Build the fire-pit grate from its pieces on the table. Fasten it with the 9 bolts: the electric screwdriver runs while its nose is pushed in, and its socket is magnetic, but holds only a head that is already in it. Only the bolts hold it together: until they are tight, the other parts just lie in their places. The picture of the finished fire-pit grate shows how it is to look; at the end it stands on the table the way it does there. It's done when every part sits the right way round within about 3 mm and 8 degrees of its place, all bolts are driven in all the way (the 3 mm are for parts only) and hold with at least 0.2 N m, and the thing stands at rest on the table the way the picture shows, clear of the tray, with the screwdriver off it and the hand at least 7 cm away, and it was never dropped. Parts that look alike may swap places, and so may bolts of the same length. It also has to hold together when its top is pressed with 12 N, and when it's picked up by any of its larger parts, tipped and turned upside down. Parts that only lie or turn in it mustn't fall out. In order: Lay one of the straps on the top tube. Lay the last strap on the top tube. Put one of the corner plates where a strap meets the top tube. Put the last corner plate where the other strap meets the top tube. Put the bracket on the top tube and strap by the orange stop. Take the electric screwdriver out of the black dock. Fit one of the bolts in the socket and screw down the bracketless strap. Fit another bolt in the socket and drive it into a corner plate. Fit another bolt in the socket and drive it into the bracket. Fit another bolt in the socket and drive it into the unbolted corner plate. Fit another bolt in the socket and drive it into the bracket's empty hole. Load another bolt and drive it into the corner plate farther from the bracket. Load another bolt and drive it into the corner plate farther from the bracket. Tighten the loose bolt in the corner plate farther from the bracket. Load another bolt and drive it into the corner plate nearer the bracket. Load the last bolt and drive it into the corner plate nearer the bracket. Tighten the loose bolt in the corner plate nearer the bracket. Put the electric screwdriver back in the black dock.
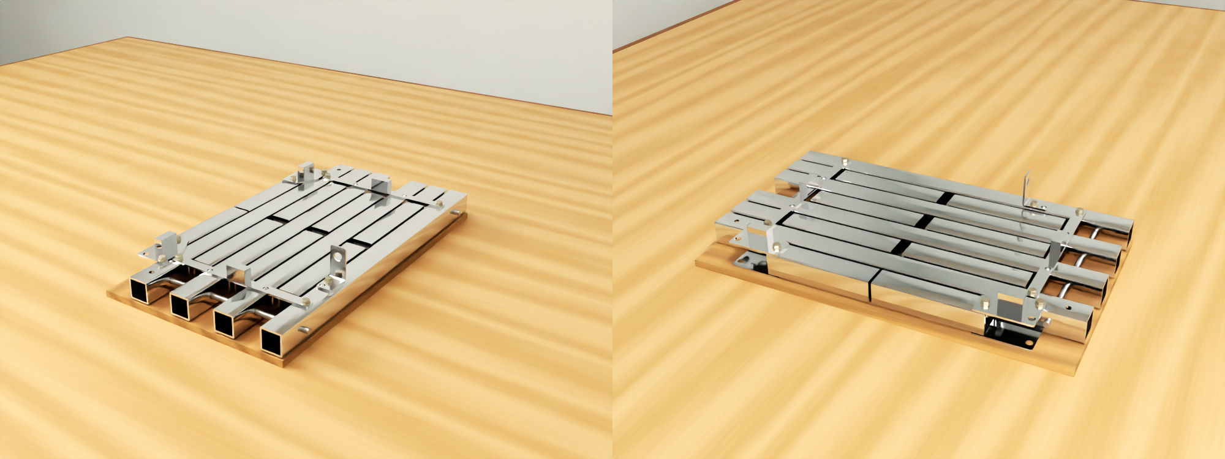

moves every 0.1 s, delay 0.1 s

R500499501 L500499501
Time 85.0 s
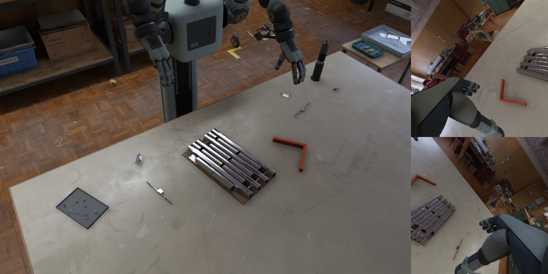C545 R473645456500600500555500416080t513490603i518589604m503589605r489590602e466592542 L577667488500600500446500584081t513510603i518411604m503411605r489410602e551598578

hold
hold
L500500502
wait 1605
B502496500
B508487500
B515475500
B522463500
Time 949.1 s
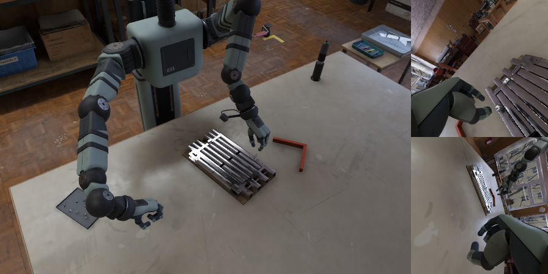C545 R468717371527594480573494568007t514525591i515554592m506536563r491534555e423661432 L552715446505600495429507570008t513475604i513446606m505463562r492466555e538616511

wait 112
Lt500502501i499497501m500500502
Lt500511502i500487502m500501512r500501507
Lt500523502i500475501m499488531r499496527
Lt500531499i503472499m497461540r498470545
Lt500527497i505476497m499452531r497446539
Lm500461514r498448521
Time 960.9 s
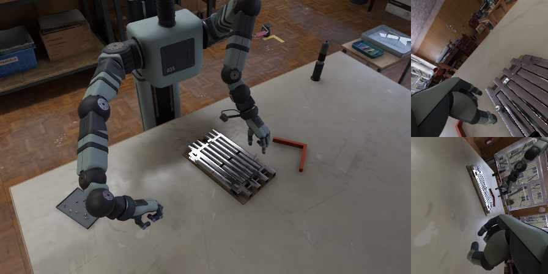C545 R468717371527594480573494568007t514525591i515554592m506536563r491534555e423661432 L552715446505600495429507570055t513499606i514420607m503444599r490455592e538616511

Lm500477501r500471503
Lr501488498
hold
Lm500498500r500496500
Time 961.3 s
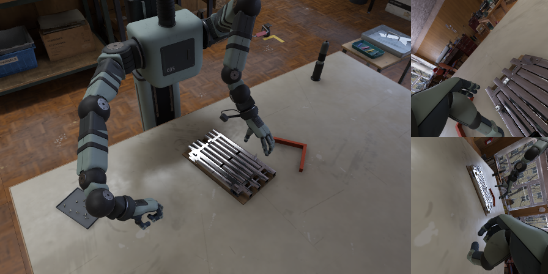C545 R468717371527594480573494568007t514525591i515554592m506536563r491534555e423661432 L552715446505600495429507570081t512511603i518413605m503412605r489413602e538616511

Lr500498500
hold
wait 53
L501492502
L503478505499500501500
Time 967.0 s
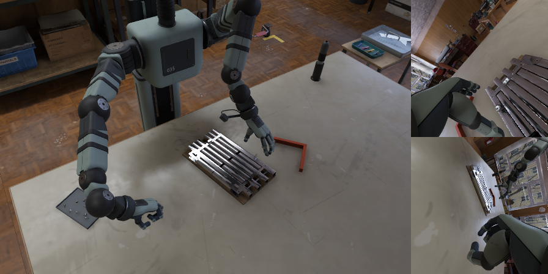C545 R468717371527594480573494568007t514525591i515554592m506536563r491534555e423661432 L552714446505600495429507570081t512511603i518412605m503411605r490410602e538616511

L507468513497499502500
L514465525496499502500
L521467535495498503500
L525470540493498504500
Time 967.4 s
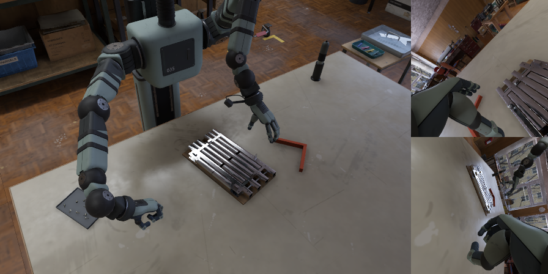C545 R468717371527594480573493568007t514525591i515554592m506536563r491534555e423661432 L558699457501599489427509568081t512511603i518412605m503411605r490410602e544606526

L526473543492498505500
L527474544492498505500e533493564
L528475544491497505500
L528477545491497506500
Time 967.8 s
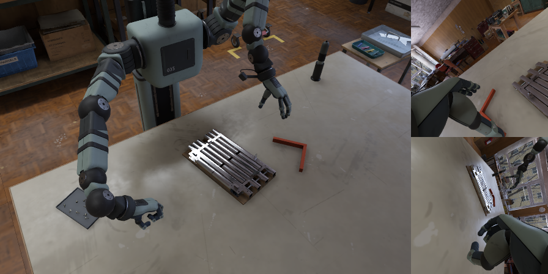C545 R468717372527594480573493568007t514525591i515554592m506536563r491534555e423661432 L568689472496597477425512565081t512511603i518412605m503411605r490410602e556602553

L525482542491497506500e533523573
L520488535493498505500e540540564
L517492530494498504500e545560554
L517493527495498503500
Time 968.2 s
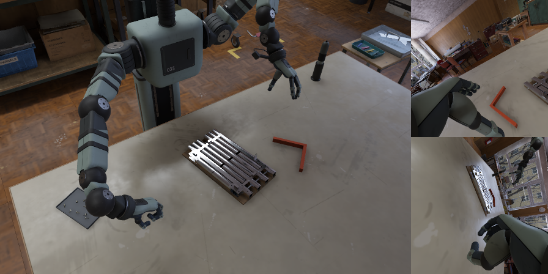C545 R468716372527594480573494568007t514525591i515554592m506536563r491534555e423661432 L577683487490594466422513561081t512511603i518412605m503411605r490410602e572618582

L518494530494498503500
L518494533493498504500
L519496537492498505500
L522495539491497505500
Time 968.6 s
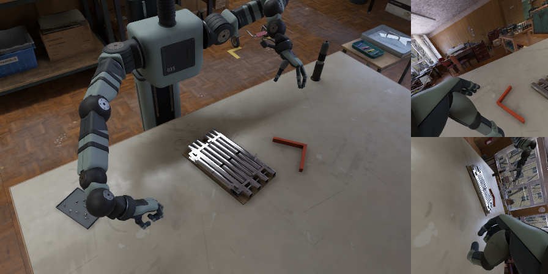C545 R468717372527594480573494568007t514525591i515554592m506536563r491534555e423661432 L584681500485589457420515558081t512511603i518412605m503411605r490410602e582655598

L524496541491497506500e488575520
L527496544490497507500e478558524
L529496548489496507500e471545528
L530496551488496507500e468535527
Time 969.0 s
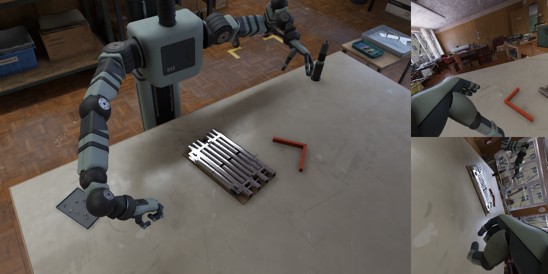C545 R468717372527594480573494568007t514525591i515554592m506536563r491534555e423662432 L597679520479578441415515551081t512511603i518412605m503411605r490410602e574682607

L530495551488496507500e468523525
L530497550488496507500e469513525
L529498549487496507500e470504525
L529498549487496507500e473496524
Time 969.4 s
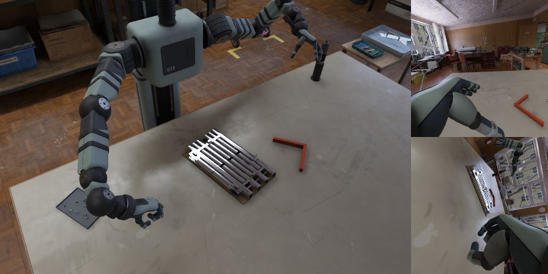C545 R468717372527594480573494568007t514525591i515554592m506536563r491534555e424662432 L608678538475565429412515544081t512511603i518412605m503411605r490410602e560689618

L529497550487496507500e477488522
L529497550488496507500e482484518
L528497549488496507500
L528497548488496507500
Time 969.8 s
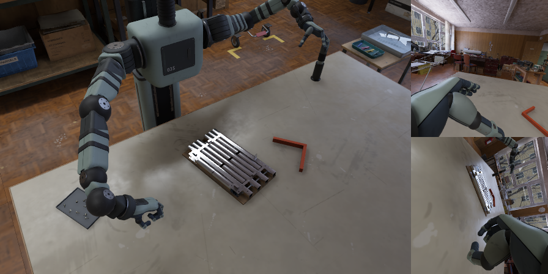C545 R468716372527594480573494568007t514525591i515554592m506536563r491534555e424662432 L620676559474549417408513537081t512511603i518412605m503411605r490410602e553684625

L529496548488496507500
L530496548488496507500e509470502
L529498548489497507500
L528500548490497506500
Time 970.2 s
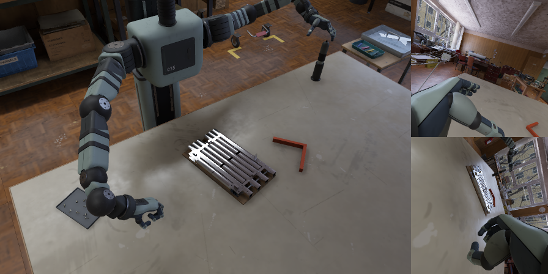C545 R468716372527594480573494568007t514525591i515554592m506536563r491534555e424661432 L633675578474531409405509530081t512511603i518412605m503411605r490410602e557672625

L527502546490496506500e527464483
L524507541491497505500e527477479
L517515533492498505500
L512521526493498504500
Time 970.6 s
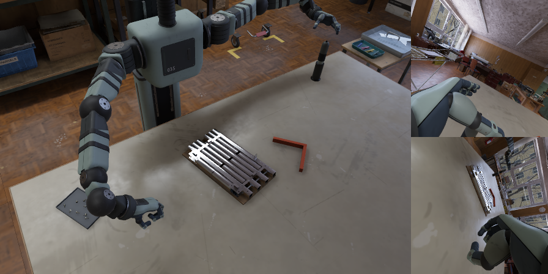C545 R469717372527594480573494568007t514525591i515554592m506536563r491534555e424662432 L643679596476516404403505525081t512511603i518412605m503411605r490410602e568662618

L509525520494498503500e519520480
L505530510495498503500
L502535503495498503500e497529500
L500539494494498504500e489531506
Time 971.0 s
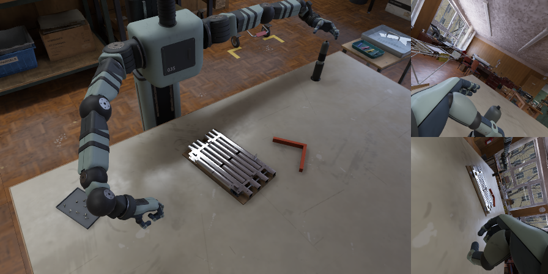C545 R469717372527594480573494568007t514525591i515554592m506536563r491534555e424662432 L646692600478507403403503523081t512511603i518412605m503411605r490410602e572672613

L497539481494498504500
L494533469495498503500
L491520463497499502500
L491507462
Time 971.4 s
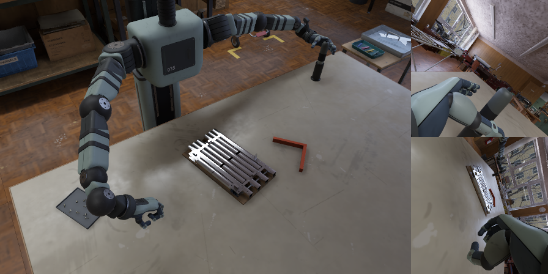C545 R469717372527594480573494568007t514525591i515554592m506536563r491534555e424662432 L644703587479499402402500521081t512511603i518412605m503411605r490410602e564683618

L491499466
L492498471500500500500
L494497477
L496497484
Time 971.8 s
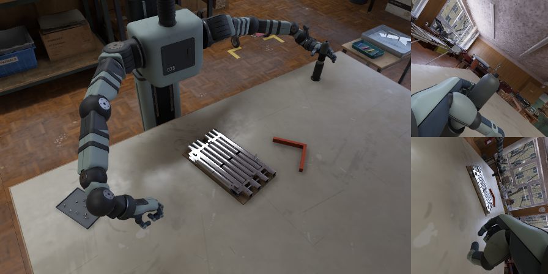C545 R468717372527594480573494568007t514525591i515554592m506536563r491534555e424662432 L642703576479499402402500521081t512511603i518412605m503411605r490410602e557689620

L498498493
hold
hold
hold
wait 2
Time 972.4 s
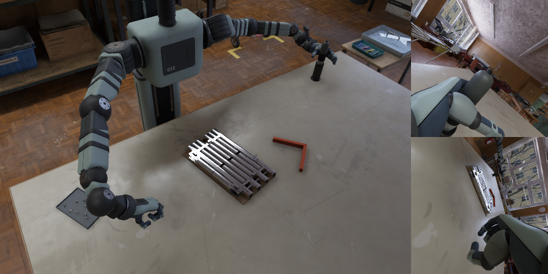C545 R468717372527594480573494568007t514525591i515554592m506536563r491534555e424662432 L641703574479499402402500521081t512511603i518412605m503411605r490410602e557689621

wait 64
Lt500499500i500499500
Lt503490503i500518502m500508500r500502501
Lt509476503i500546490m501535493r500521501
Lt512447492i499555465m501554468r501552484
Lt513446483i499534448m501546456r502557457
Lt509459481i499511459m500523457r502536449
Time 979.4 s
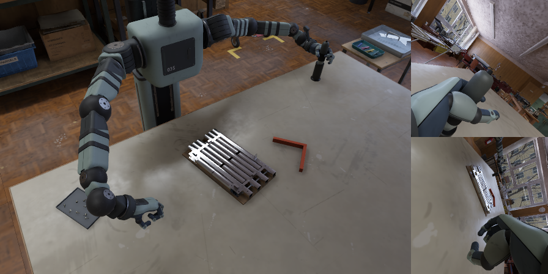C545 R468717372527594480573494568007t514525591i515554592m506536563r491534555e424662432 L641703574479499402402500521000t526460597i517468569m504465572r491466577e557689621

Lt505482488i500498480m500505478r502511463
L500500503500499500500t501492492i500497486m500501487
Lt501494494i501496486m501500487r500498485
Lt499491493i501495485m501499486r500497484
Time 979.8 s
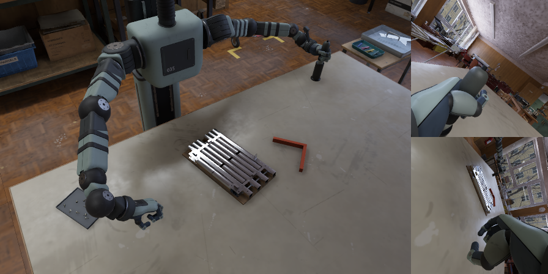C545 R468717371527594480573494568007t514525591i515554592m506536563r491534555e423661432 L641702572479498402402500521000t529451589i517468566m504467567r492472564e556690620

Lt500491493i501494484m501499485r500496483
Lt500491493i501493483m500498484r500493481
Lm500497483r499491481
Lt500491494i501493483m500496482r500492482
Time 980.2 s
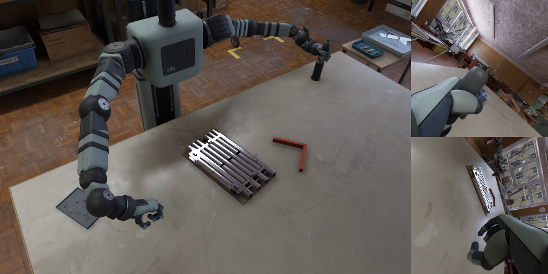C545 R468717372527594480573494568007t514525591i515554592m506536563r491534555e423661432 L641702573479497402402500521000t529449586i517468565m504468565r492473562e556690620

Lt499490494i501494483r500492481
Lm501495481r500492482
Lt499490494i501494482r500492481
Lt500491495m501495480
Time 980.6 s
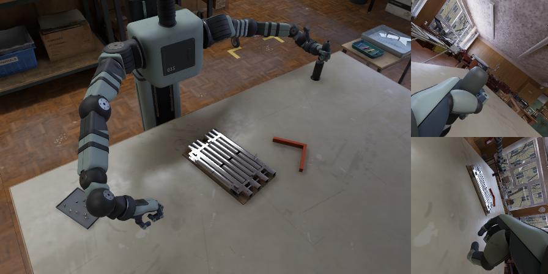C545 R468717372527594480573494568007t514525591i515554592m506536563r491534555e423661432 L641702573479497402402500521000t529448586i517468565m504469565r492473561e556690620

Li501494481r500492480
Lm501495480
Lm501495480
Lt499490494i502494481m501495479
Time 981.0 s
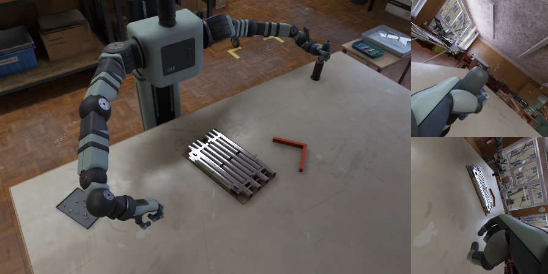C545 R468717372527594480573494568007t514525591i515554592m506536563r491534555e423661432 L641702573479497402402500521000t529448587i516469564m504469564r492474560e556690620

Li502494480
Lt499489494r500491480
Lm501495478
Li501494480
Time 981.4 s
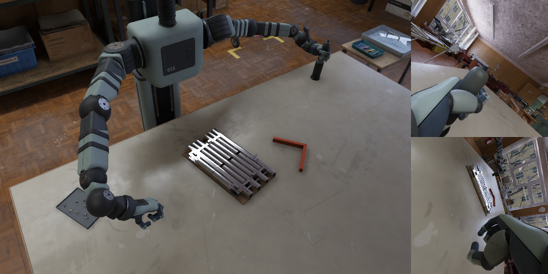C545 R468717372527594480573494568007t514525591i515554592m506536563r491534555e423661432 L641702573479497402402501521000t529449587i517470564m504470564r492475559e556690620

Lt498488493r500491480
hold
Li501494479m501495478r500491479
Lt498487492
hold
Li501493479
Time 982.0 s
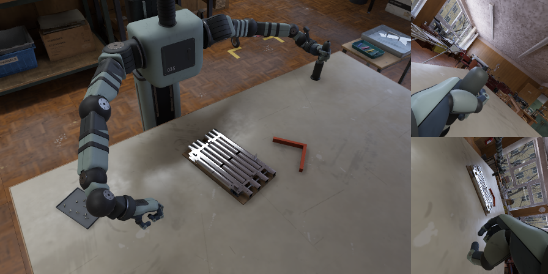C545 R468717372527594480573494568007t514525591i515554592m506536563r491534555e423661432 L641702573479497402402501521000t529449588i516471563m504470563r493475559e556690620

Lt499487491
hold
hold
Lr500491479
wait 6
Lt498488492
Li502493479
hold
hold
hold
hold
Li501493479
hold
hold
hold
Lt498489493
hold
hold
Lm502494478
Lr500490479
hold
Lt498489494
hold
hold
Lt499489493
Lm501494478
hold
hold
L500495506
L500489505
L499479505
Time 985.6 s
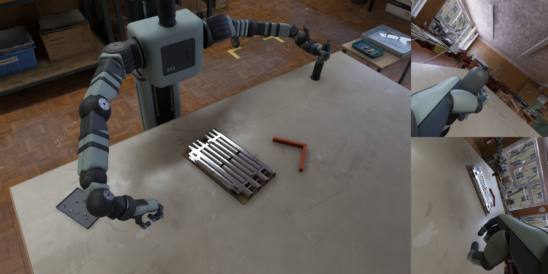C545 R469717372527594480573494568007t514525591i515554592m506536563r491534555e423661432 L641701573479497402402501521000t529449588i516471563m505470563r493476558e556690621

L499471504
L499466504
L498464503
L499464503
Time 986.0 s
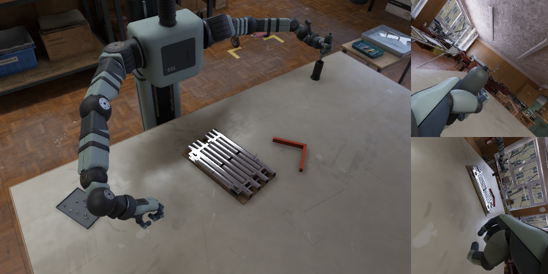C545 R469717372527594480573494568007t514525591i515554592m506536563r491534555e423661432 L642690574479496402402501521000t529449588i516471563m505470563r493476558e555687623

L500465504
L499468504
L498471503t498489494
L498480500m501494478
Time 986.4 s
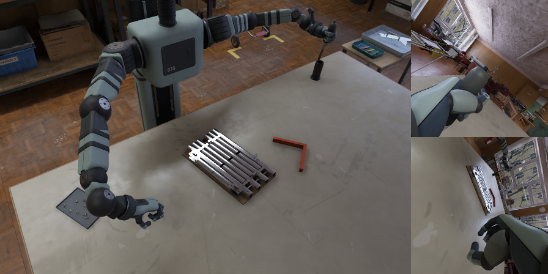C545 R469716372527594480573494568007t514525591i515554592m506536563r491534555e424661432 L642677575480497402402501520000t530449588i516471563m505471563r493476557e555682624

L499490499502500500500
hold
hold
Lt498488493r499489481
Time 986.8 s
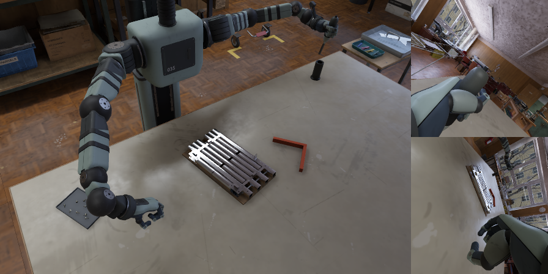C545 R469717372527594480573494568007t514525591i515554592m506536563r491534555e424662432 L642674575480499402402500520000t529450589i516471563m504471563r493477557e556680624

hold
hold
hold
hold
Lr500489482
Lt498488492
hold
hold
hold
hold
Lr500489483
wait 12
Lr499489483
hold
hold
hold
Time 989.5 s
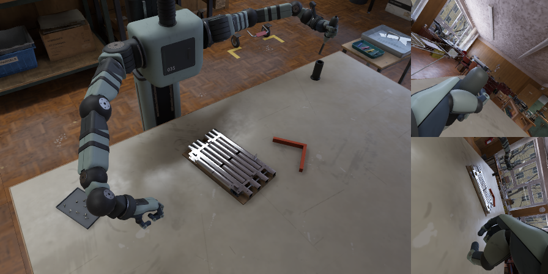C545 R469716372527594480573494568007t514525591i515554592m506536563r491534555e424662432 L642674575480499402402500521000t530449588i516471563m505471563r493476558e556680624

Lr500489484
hold
Lt498489494m502494478
hold
hold
hold
hold
hold
hold
Lt498488493
hold
Lt498488492
hold
Lm501494478
Lt499489493
hold
hold
hold
hold
hold
hold
hold
hold
hold
hold
Lr499489483
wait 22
Lr500489483
hold
hold
hold
hold
hold
hold
hold
Lt499489493
hold
hold
hold
hold
hold
hold
hold
hold
hold
hold
hold
hold
hold
hold
hold
Lr499490482
hold
hold
hold
hold
hold
Li501492479
hold
Lt498489494
Lr500489483
hold
hold
hold
hold
hold
hold
hold
Lt499489493
hold
hold
Lr499489483
hold
hold
hold
hold
hold
hold
hold
hold
Lt498489493
hold
hold
hold
hold
Lr500489484
hold
hold
hold
hold
hold
hold
hold
hold
hold
hold
hold
hold
hold
hold
hold
hold
hold
Li502493479
hold
Lr499489483
hold
hold
hold
hold
hold
hold
hold
Lt499489494
hold
Li501492479
hold
hold
hold
hold
hold
hold
hold
Lt498488492
hold
hold
hold
hold
Lm502494478r500489483
hold
hold
hold
hold
hold
Lt498489494
Lm501494478
hold
hold
hold
hold
hold
hold
Lt499489493
hold
hold
Lr499489483
hold
hold
hold
R498498501 L498497499t498489493
R494490503500499501500 L498492491501500500500
R487484506499497502500 L499488481502501500500
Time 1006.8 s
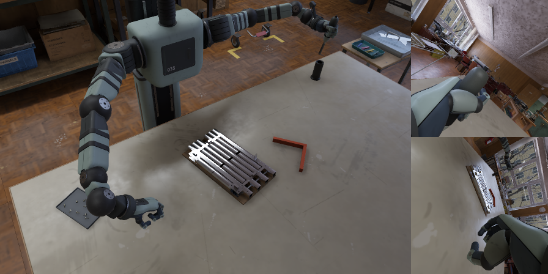C545 R468716372527594480573494568007t514525591i515554592m506536563r491534555e423660433 L642674574480499402402500520000t530449588i516472563m505471563r493476558e556680624

R474489511498494504500 L499490466503502501500
R461500517499492506500t500501500i500498500 L499496455504502502500
R453507520499489508500t500501499i500498499 L500502447505502502500
R452510521500487510500t501503498i501496498m500500498r500500499 L500505445506502502500
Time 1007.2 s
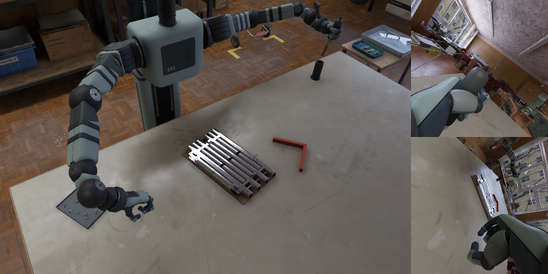C545 R456713377522596480567500574007t514525591i515553592m506536563r491534555e414650435 L642671559477502403403496523000t530449588i516472563m505471563r493476558e560681621

R452512522501485511500t501506497i501494497m500500497r500500497 L500505444506502502500
R451512522503485511500t501506498 L499504444505502502500
R451512521504486510500m500500497 L498505444505503502500
R453512520505487508500t499497502i499504502m500500502r500500503 L497506445506503503500
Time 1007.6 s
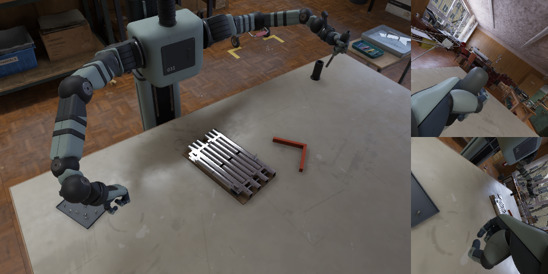C545 R436718386511598485549508587000t515531588i516548589m506536560r491534553e411646436 L642674535473508404404492526000t530449588i516472562m505471563r493476558e568680615

R455512519506489507500m500500502 L493507445506503503500
R456511519507490506500m500501503 L488506446506503503500
R460510518506492505500t500498501 L483505448506502503500
R466510516505495503500 L478504449505502503500
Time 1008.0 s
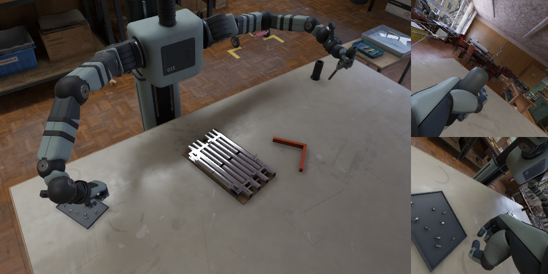C545 R417723394503600495534504594004t514527590i515552591m506536562r491534556e408648436 L639678512468514406406485530000t530449588i516472562m505471563r493476558e576673608

R473511513504497502500 L473504451505503503500
R478513509503497501500 L470504453505503504500
R487513505501498501500 L468504454505503504500
R495512502 L468504455505504504500
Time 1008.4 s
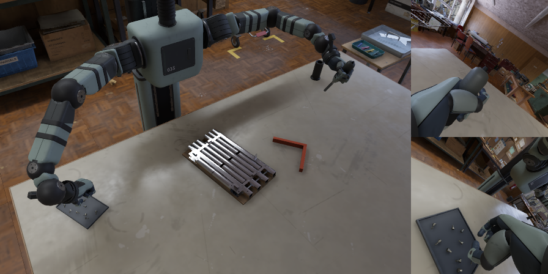C545 R407728398501600500529500596005t515527590i515552591m506537562r491534556e406652436 L628680491463518409408477533000t530448587i516473562m505472562r493477557e581666600

R499507501 L468504454504504505500
L468505454504503505500i502491481
L468504454504503505500r499488485
L468504454503504505500
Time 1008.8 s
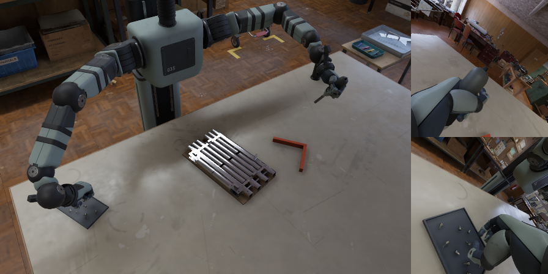C545 R406731398500600500529500596005t515527590i515552591m506537562r491534556e406653436 L615683471457521412412469536000t530448587i516473561m505472562r493477557e587656586

L468504454503504506500
L468505455503503507500i501491482
L467505456502503507500r500488486
L465506458502503507500
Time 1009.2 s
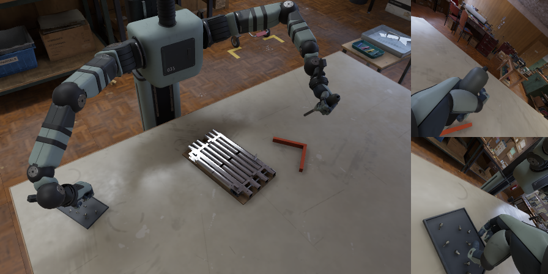C545 R406731398500600500529500596005t515527590i515552591m506537562r491534556e406653436 L601685452450519416418459540000t530448587i516473561m505472562r493477557e589649567

L462505461502503507500
L458505464502503508500t498489494
L456506469501503508500
L454507472501503509500i502491483r499488486e494505466
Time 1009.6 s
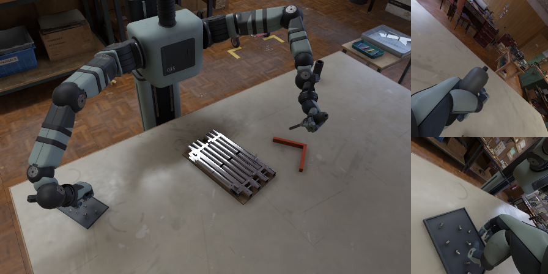C545 R406731398500600500529500596005t515527590i515552591m506537562r491534556e406653436 L585688435444515419425449542000t530448587i516473561m505472562r493477557e588647551

L453507474502503510500t498489493
L452507475502503510500
L451507477501502510500
L450508478501502510500
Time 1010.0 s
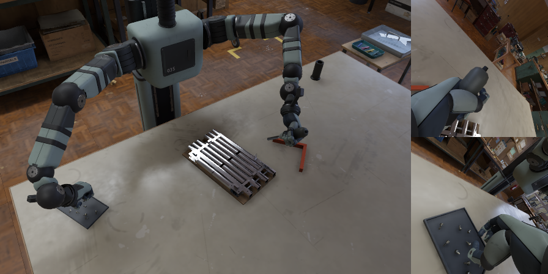C545 R406731398500600500529500596005t515527590i515552591m506537562r491534556e406653436 L564692423439507421435438545000t530448588i516472562m505472562r493476557e584649537

L450508478501502510500m500492480r499488487
L451507478502502510500
L452509479502502510500
L451510480502501511500i502491484
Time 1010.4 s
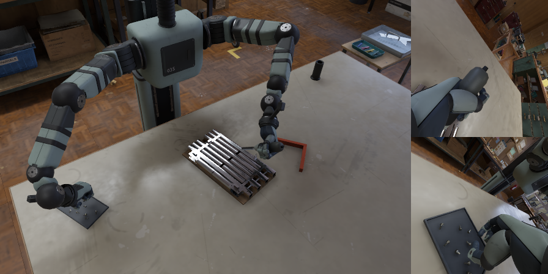C545 R406731398500600500529500596005t515527590i515552591m506537562r491534556e406653436 L543695413436499423447429545000t530448587i516472562m505473561r493476557e578653523

L449511481502501511500
L448511483502501510500m501491481
L448512485502501510500r499489486
L448513487502501510500
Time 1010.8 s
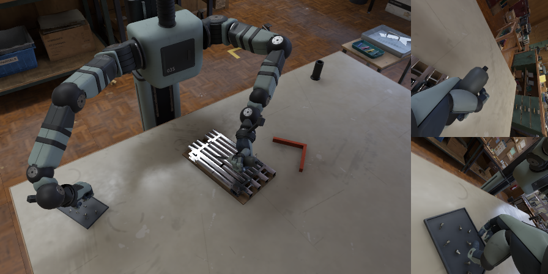C545 R406731398500600500529500596005t515527590i515552591m506537562r491534556e406653436 L522700405435491424459420544000t530448587i516472562m505473561r493476558e568659511

L448513488502501509500m500491482e472524475
Re502500499 L449514490502501508500
L453514491502500508500
L458512493501500507500
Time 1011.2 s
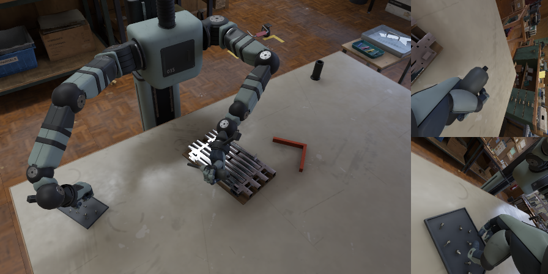C545 R406731398500600500529500596005t515527590i515552591m506537562r491534556e406652436 L500706399436484425471414543000t530448587i516472562m504473561r493476557e556668501

L467518495501500505500
L477519496501500503500m501491483
L486520498501500502500
L493517501
